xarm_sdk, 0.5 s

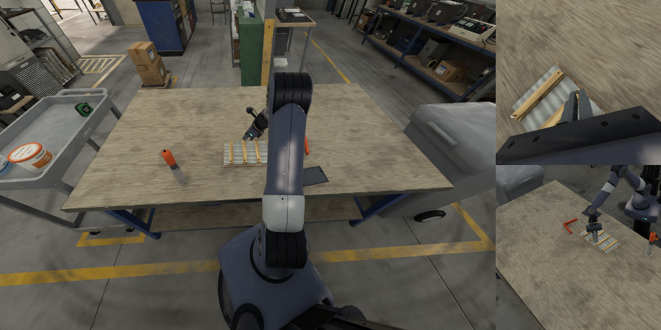R 617 -144 62, 43 36 -83, 63 -78 -2, 6. Base. Camera 9 121 688, 55 -25 -80, -42 -91 0
arm.set_servo_cartesian([617.2, -144.2, 62.3, -178.9, -34.2, 38.4])
arm.set_gripper_position(48)
base.move(0.0, 0.0, 0.0)

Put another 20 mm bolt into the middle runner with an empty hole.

arm.set_servo_cartesian([615.8, -142.4, 56.3, -180.1, -34.1, 39.1])
arm.set_gripper_position(0)
base.move(-0.1, 0.0, 0.0)
